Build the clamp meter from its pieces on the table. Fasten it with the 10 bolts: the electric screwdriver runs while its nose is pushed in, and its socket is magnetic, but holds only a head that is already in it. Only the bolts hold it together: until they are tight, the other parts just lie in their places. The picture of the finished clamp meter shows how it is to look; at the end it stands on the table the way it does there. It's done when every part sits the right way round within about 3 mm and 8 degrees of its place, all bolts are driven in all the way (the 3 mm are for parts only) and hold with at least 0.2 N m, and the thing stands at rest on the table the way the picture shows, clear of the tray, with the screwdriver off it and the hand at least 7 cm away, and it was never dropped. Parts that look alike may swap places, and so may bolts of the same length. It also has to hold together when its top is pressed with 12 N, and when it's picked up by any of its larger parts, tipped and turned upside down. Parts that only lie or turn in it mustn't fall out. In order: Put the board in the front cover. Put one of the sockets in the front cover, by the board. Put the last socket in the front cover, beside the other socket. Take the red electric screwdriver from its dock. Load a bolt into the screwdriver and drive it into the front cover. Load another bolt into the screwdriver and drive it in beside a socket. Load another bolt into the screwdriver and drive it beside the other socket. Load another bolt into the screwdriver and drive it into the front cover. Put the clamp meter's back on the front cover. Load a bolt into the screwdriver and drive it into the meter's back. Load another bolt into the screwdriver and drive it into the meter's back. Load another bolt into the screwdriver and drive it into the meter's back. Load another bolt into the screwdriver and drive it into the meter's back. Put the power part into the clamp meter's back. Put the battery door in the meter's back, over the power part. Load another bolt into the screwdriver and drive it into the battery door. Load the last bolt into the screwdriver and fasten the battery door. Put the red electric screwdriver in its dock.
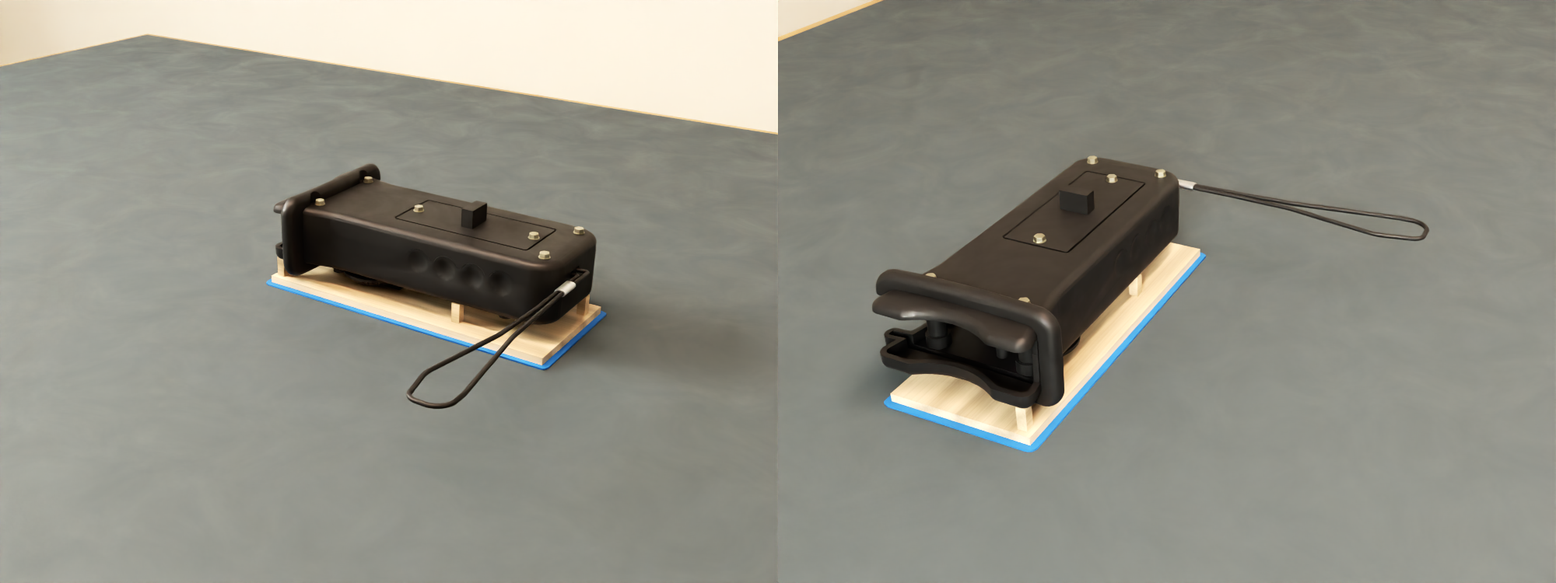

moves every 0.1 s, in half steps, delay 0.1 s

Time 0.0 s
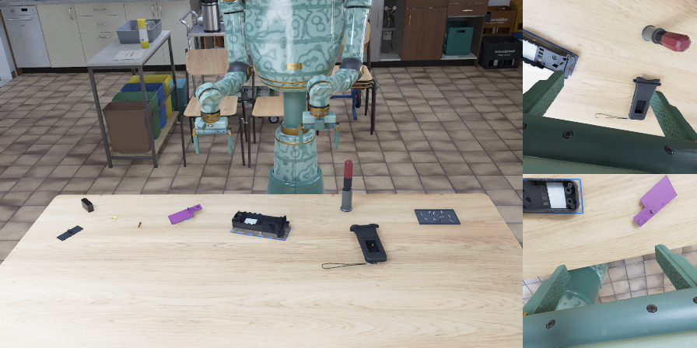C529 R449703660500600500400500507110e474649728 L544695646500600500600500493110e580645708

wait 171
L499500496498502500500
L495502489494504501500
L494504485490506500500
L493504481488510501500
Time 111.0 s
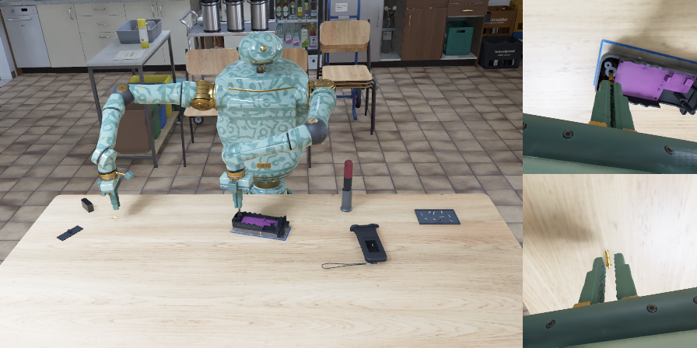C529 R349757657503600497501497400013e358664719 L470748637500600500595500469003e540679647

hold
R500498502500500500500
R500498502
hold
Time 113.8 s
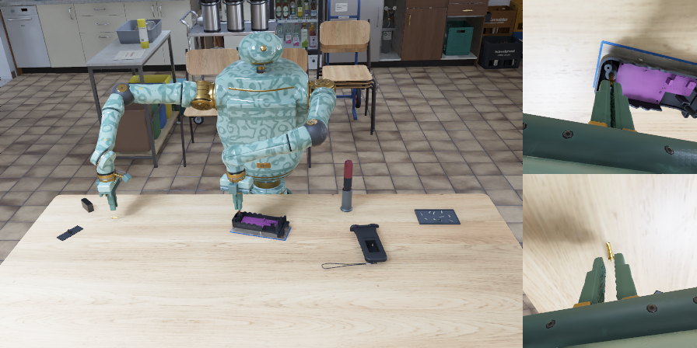C529 R347758658501600499496499400013e358663718 L470751637500600500595500469003e540681647

L500510500
L500510500
L500508500
L500510500
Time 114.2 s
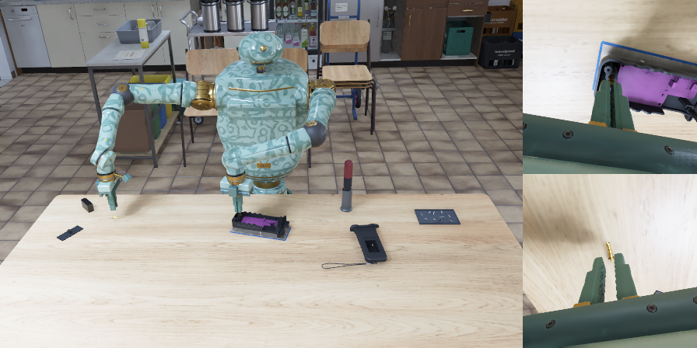C529 R347758658501600499496499400013e358663718 L470753637500600500595500469003e539682647

L500512500
L502512501
L502514501
L500514502
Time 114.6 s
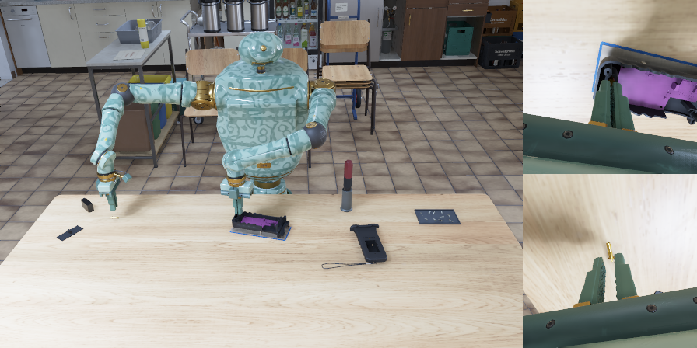C529 R347758658501600499496499400013e358663718 L470756637500600500595500469003e539684647

L500510502
L500506500
L500504500
L500506502
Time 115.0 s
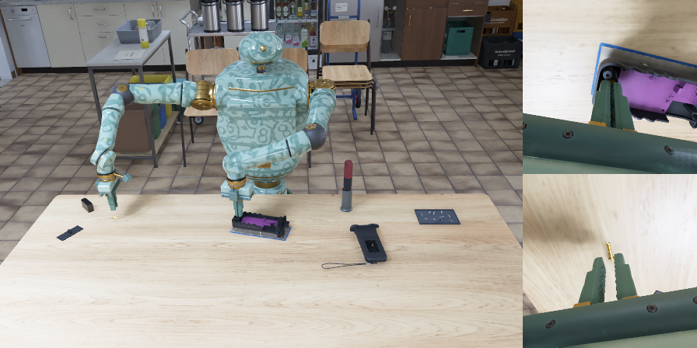C529 R347758658501600499496499400013e358663718 L470757637500600500595500469003e539684648

hold
R500500500
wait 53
R500506500500502500500
R500514500
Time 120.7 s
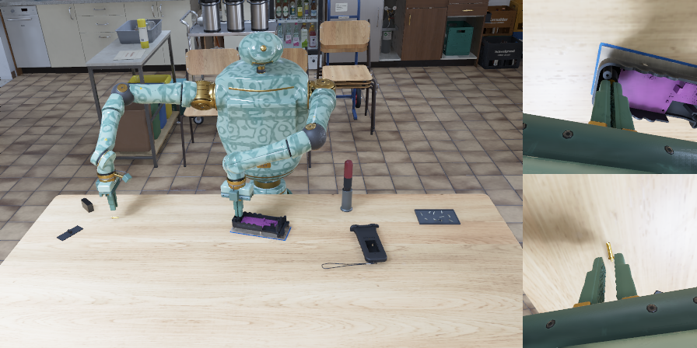C529 R347758658501600499496499400013e358663718 L470757637500600500595500469003e539684648

R500528502502502500500
R503540503502504500500
R503542503
R500534502
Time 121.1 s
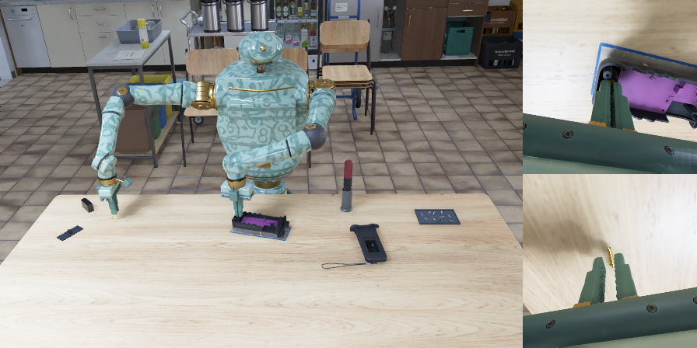C529 R348765658501600501494501400013e359665713 L470757637500600500595500469003e539684648

R498522500498500500500
R500510500
hold
hold
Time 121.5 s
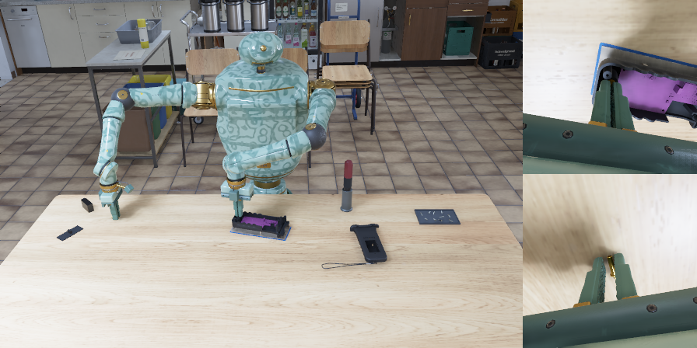C529 R348769658501600500494500400013e359666711 L470757637500600500595500469003e539684648

R500500500500500500487
hold
hold
hold
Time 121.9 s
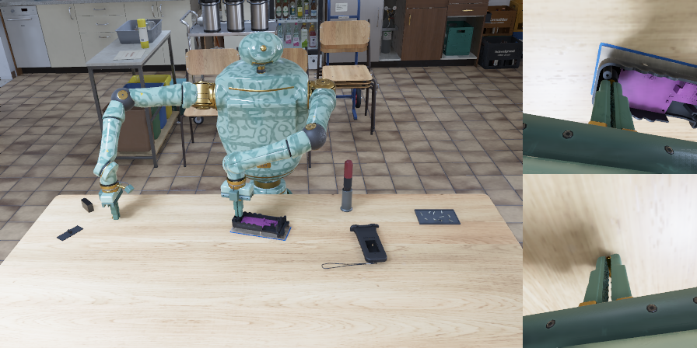C529 R348770658501600500494500400005e359666711 L470757637500600500595500469003e539684648

hold
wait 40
L500506502500500500514
L500506502500500500506
hold
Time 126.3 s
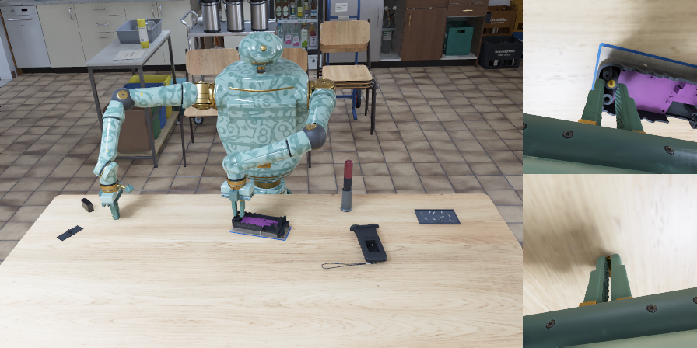C529 R348770658501600500494500400005e359666711 L470758637500600500595500469017e539685648

L500500500
R500496500
R500492500
R506482499498496499500
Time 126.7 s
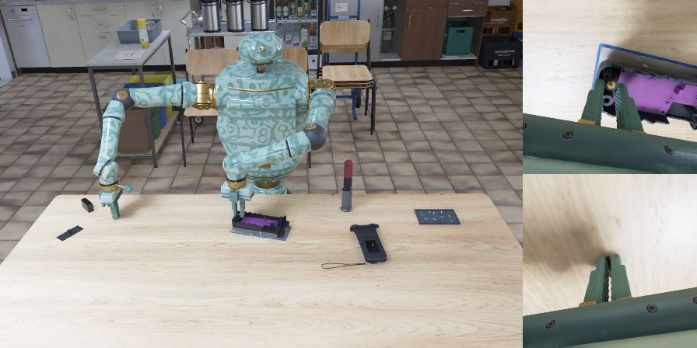C529 R348769658501600500494500400005e359666712 L470758637500600500595500469016e539685648

R517468496497490495500
R538458495491478490500
R560456491484460485500
R578458489477448481500 L500498500
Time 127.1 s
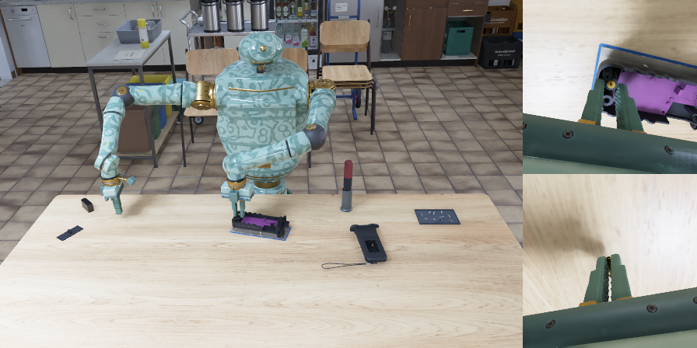C529 R355760656508599493512492401005e357666721 L470758637500600500595500469016e539685648

R589460486470442479500e492586586 L500492500
R598462486464438478500e503602580 L498480499500498500500
R600462490458436481500 L495466497500492500500e501486498
R601464492457438486500e513566546 L496454499500480500500
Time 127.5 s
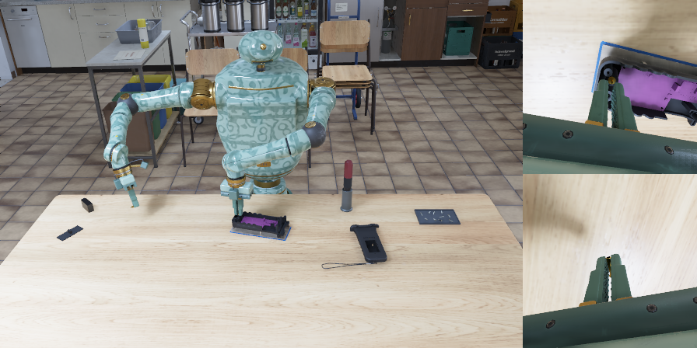C529 R376752653529592476551463422005e358685737 L469754637500600500596500472007e539682648

R604466489453442487500 L494446501500462500500
R606466488448444488500 L489442507500442500500
R605472491445446493500 L486446512500424500500
R604474489441448496500 L486448512500414500500
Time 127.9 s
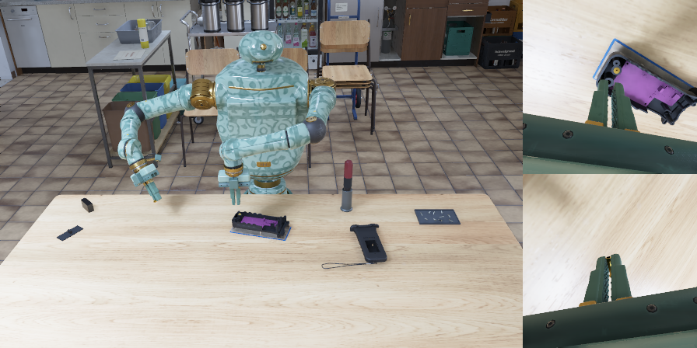C529 R399745650549578460573439469005e361696744 L467742638500600500599500514007e538677647

R604472487437452497500 L486452510500412500500e492494500
R604472487435454497500e524554513 L486452512500408500500
R602472487434460500500 L484454512500408500500
R598474488431464503500 L484454512500410500500
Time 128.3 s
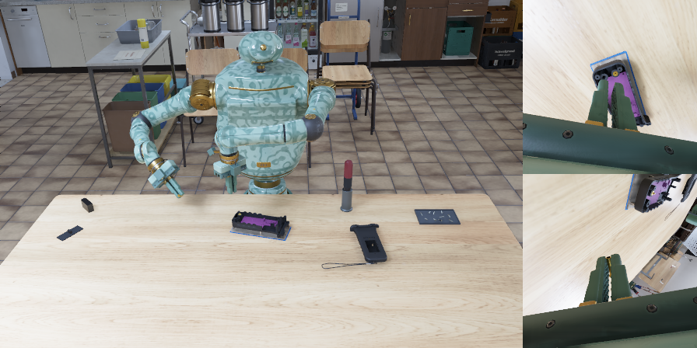C529 R422739647565556448574438526005e366707746 L464731640500600500567500574007e536675648

R599478490429468505500 L484454512500410500500
R600482490429474505500 L485460508500414500500e484498504
R600482490427478506500 L487472505500424500500
R595484491430484507500 L489488505500440500500
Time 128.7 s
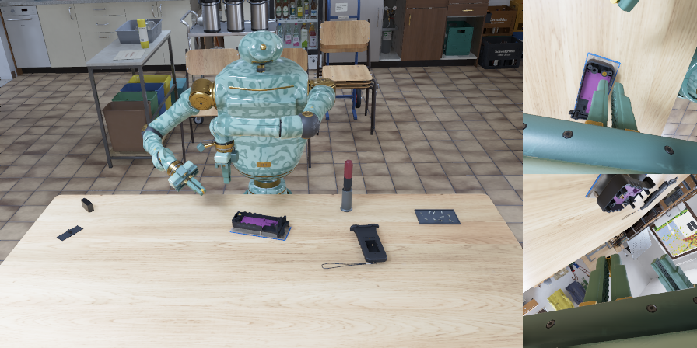C529 R441735644574532440568463564005e374719745 L461723642500600500515500599007e533674648

R581488494440490507500 L493504504500462500500
R564492499454492505500 L495514505500480500500
R537498499472496505500 L499514502
R516502498486500501500 L498508500
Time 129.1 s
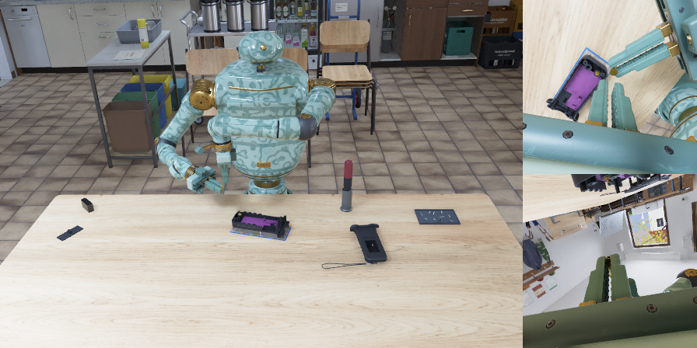C529 R458733643577510438563498578005e388733744 L460725643500600500489500599007e531676649

R504502501
R500500502500500500500 L500500502
hold
hold
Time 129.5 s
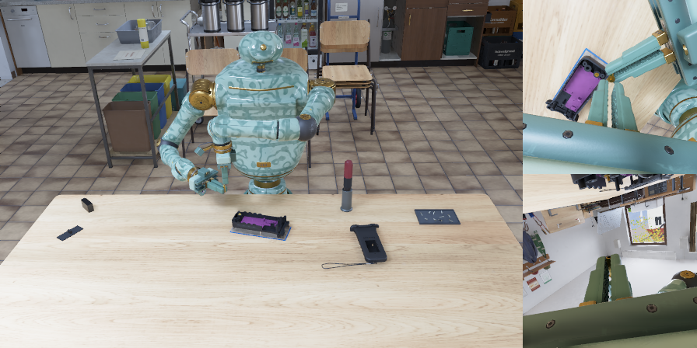C529 R458733643577509437563500578005e389734744 L459725643500600500490500599007e531676649

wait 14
L500500500
L500506502
L500512502
L500514502
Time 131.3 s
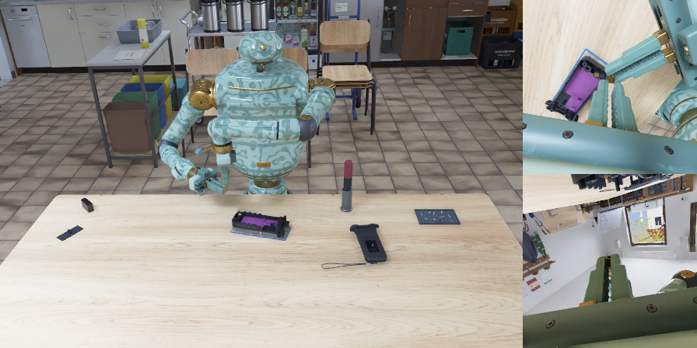C529 R458733643577509437563500578005e389734744 L459726643500600500490500599007e531677649

L500514502
L502510501
L502506500
L500502500
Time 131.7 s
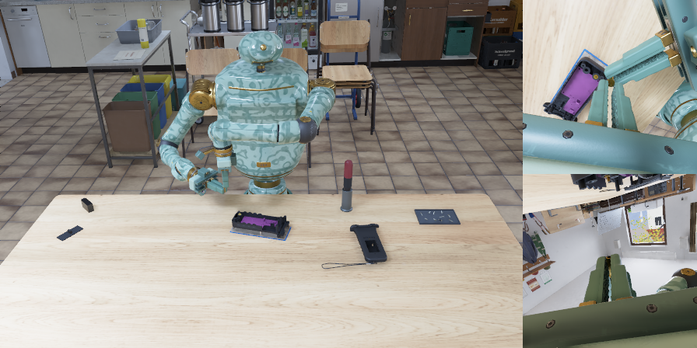C529 R458733643577509437563499578005e389734744 L460729643500600500490500599007e531679649

hold
L500500500500498500493
hold
hold
hold
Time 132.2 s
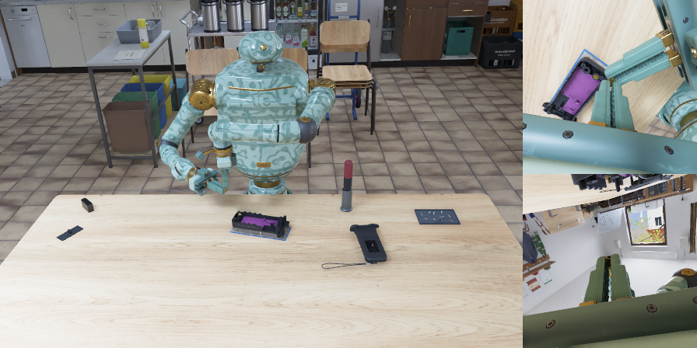C529 R458733643577509437563500577005e389734744 L460729643500600501489499599002e531679649

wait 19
R500498502500500500515
R500498502500500500508
hold
R495500503
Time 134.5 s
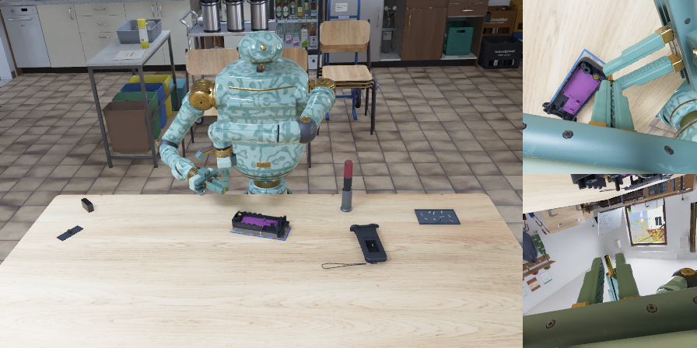C529 R458733643577509437563500577013e389734744 L460729643500600500489500599002e531679649

R490500509
R478500520
R464500529
R457496533
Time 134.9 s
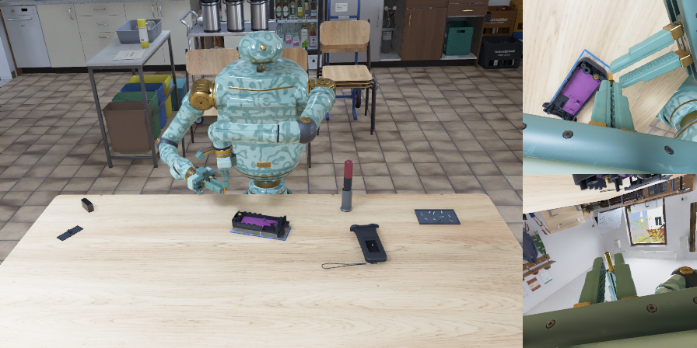C529 R454733646577509437563500577013e387731750 L460729643500600500489500599002e531679649

R455494534 L500500502
R455494534
R457496533
R469496526
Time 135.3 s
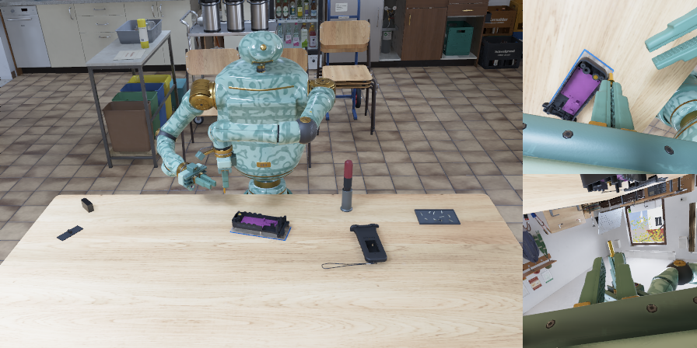C529 R445732653577509437563500577013e386727758 L460729643500600500489500599002e531679649

R482498517
R492500508
hold
hold
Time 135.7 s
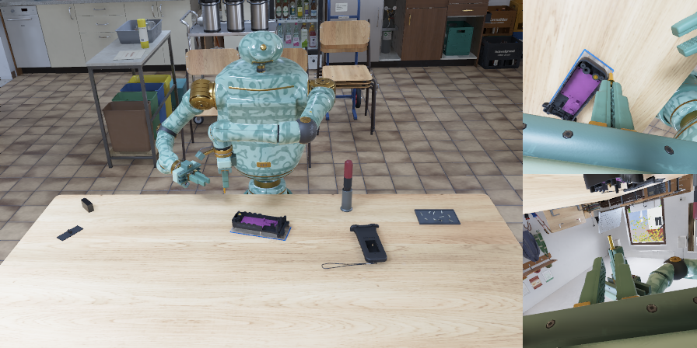C529 R440732657577509437563500577013e386725763 L460729643500600500489500599002e531679649

hold
hold
hold
hold
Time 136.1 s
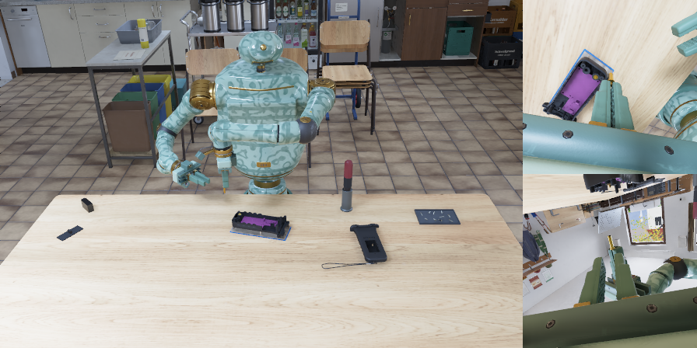C529 R440732657577509437563500577013e386725763 L460729643500600500489500599002e531679649

hold
hold
L501500498
L505504495
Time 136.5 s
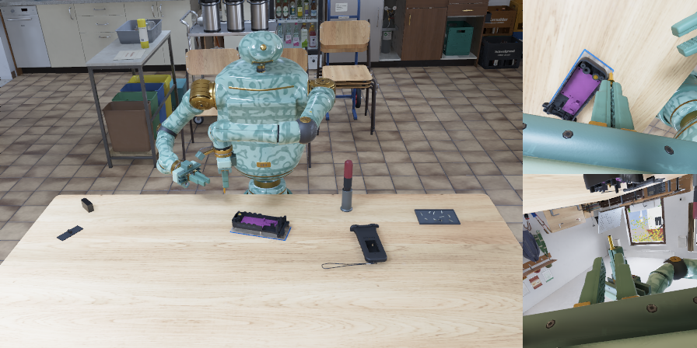C529 R440732657577509437563500577013e386725763 L460729643500600500489500599002e531679649

L516518488
L528534479
L536548471
L537556466e533538498
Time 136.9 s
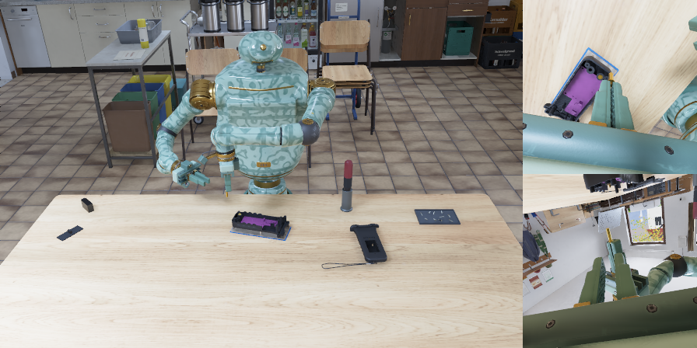C529 R440732657577509437563500577013e386725763 L464735639500600500489500599002e536683648

L532554471
L524550480
R500498502 L514536488
L507520494
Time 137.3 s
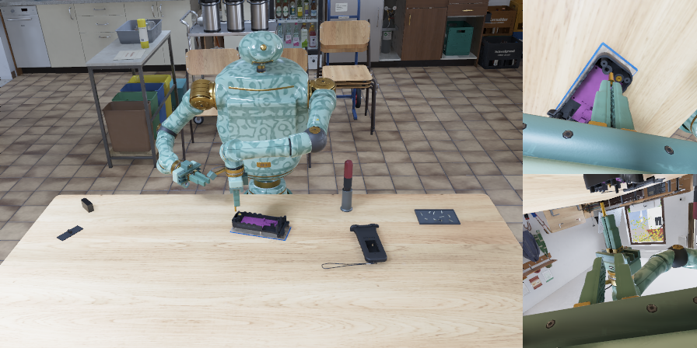C529 R440732657577509437563500577013e386725763 L470746634500600501489499599002e541689649

hold
L500502500
hold
hold
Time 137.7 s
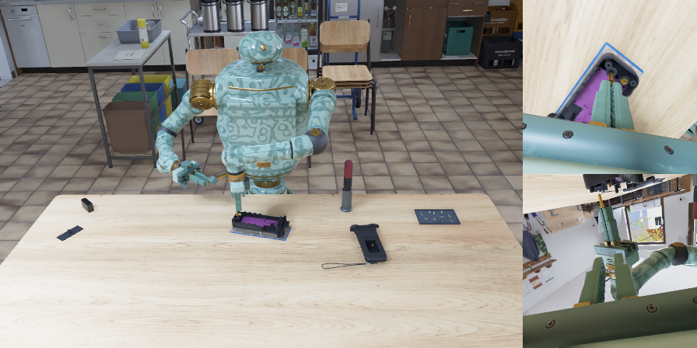C529 R440732657577509437563500577013e386725763 L470748633500600500489500599002e541690649

L500498502
hold
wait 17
L500502502
L502506501
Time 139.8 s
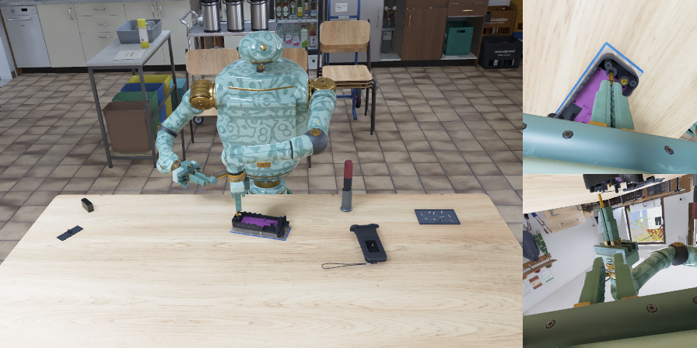C529 R440732657577509437563500577013e386725763 L470748633500600500489500599002e541690649

L500508502
L500508502
L500508502498502500500
L500508502
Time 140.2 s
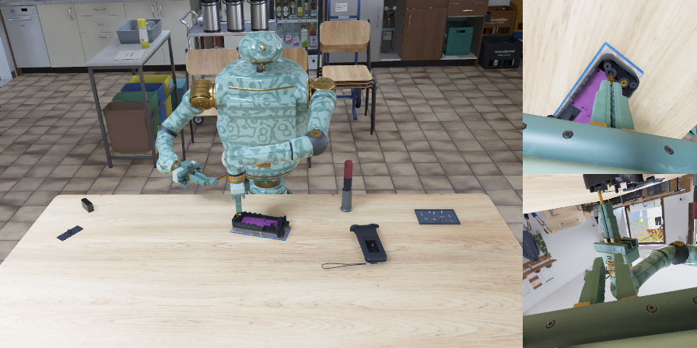C529 R440732657577509437563500577013e386725763 L471750633500600500489500599002e541691649

L500508502500500500500
L500508502
L500510502
L500512502
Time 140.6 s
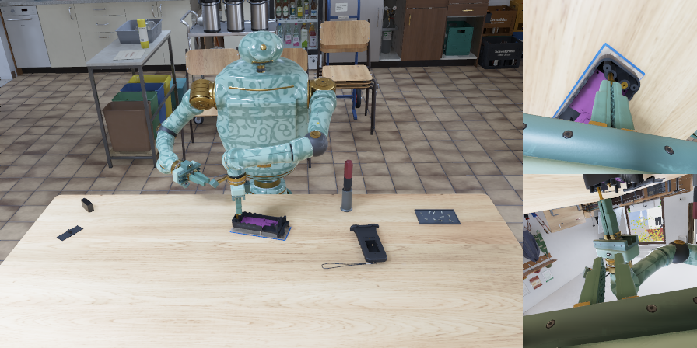C529 R440732657577509437563500577013e386725763 L471753634500600500489500599002e541693649

L500510500
L500510500
L500512500
L500514502
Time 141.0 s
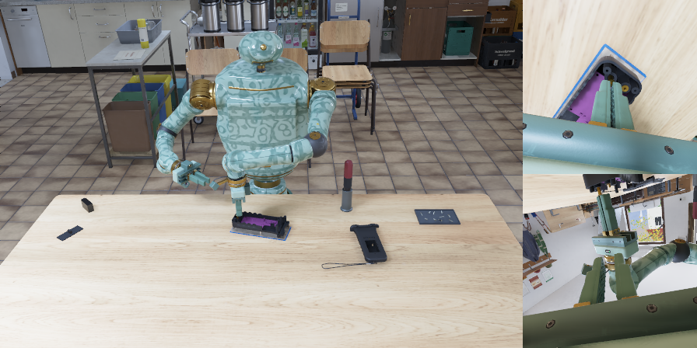C529 R440732657577509437563500577013e386725763 L470755633500600500489500599002e540694650

L500512502
L502512501
L502510501
L502508501
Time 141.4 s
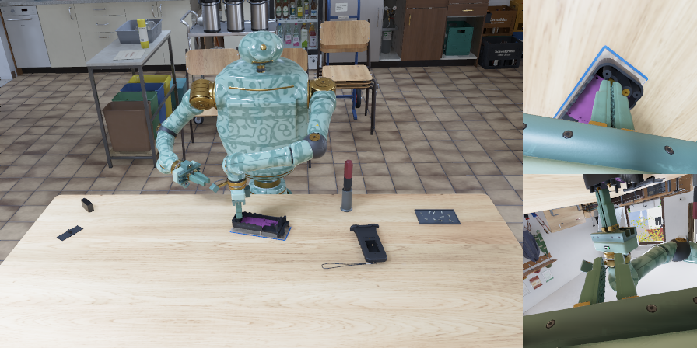C529 R440732657577509437563500577013e386725763 L470757633499600500489500599002e540695650

L502506501
L502506501
hold
L503506503
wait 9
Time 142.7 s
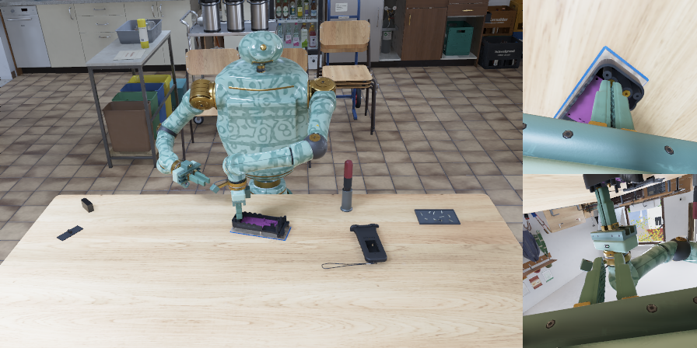C529 R440732657577509437563500577013e386725763 L470757633499600499489501599002e541695650

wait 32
L502506501500500498514
L502506501500500498507
hold
hold
L502502501
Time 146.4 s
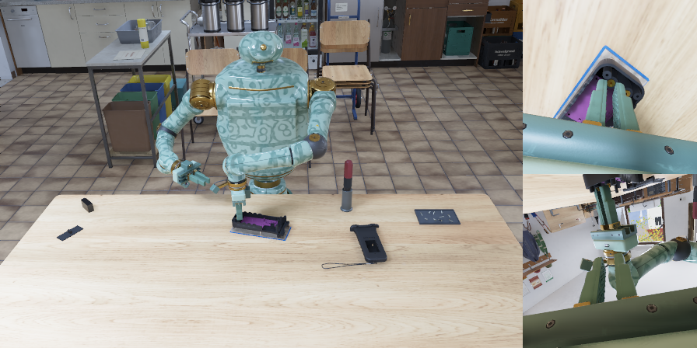C529 R440732657577509437563500577013e386725763 L471758633500600499489501599010e540695650

L502498501
L500490500502500500497
L498474500
L500460498498500500505e503484495
L500456500
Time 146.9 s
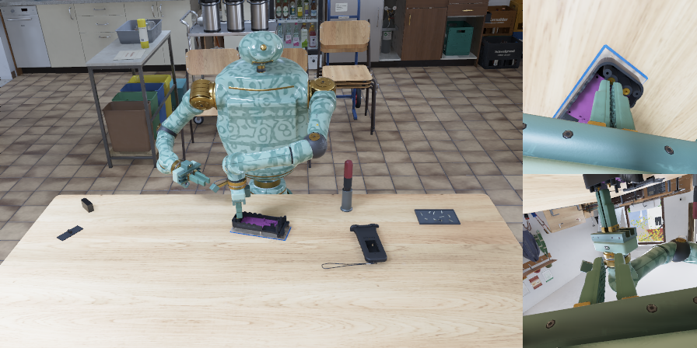C529 R440732657577509437563500577013e386725763 L470754633500600500489500599004e541693650

L500460500500500500500
L500472502
L500486502
hold
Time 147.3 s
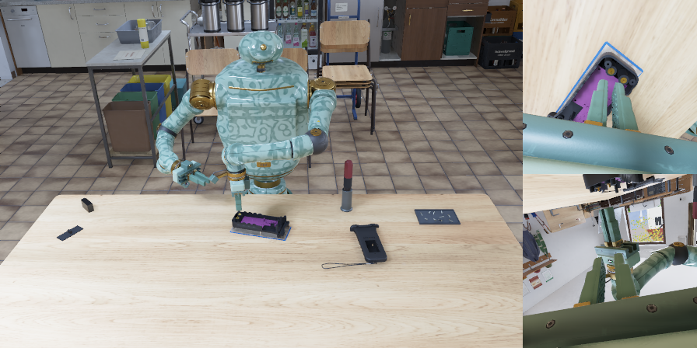C529 R440732657577509437563500578013e386725763 L470747633500600499489501599008e541689649

hold
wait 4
B500500501
B498502509
B495505523
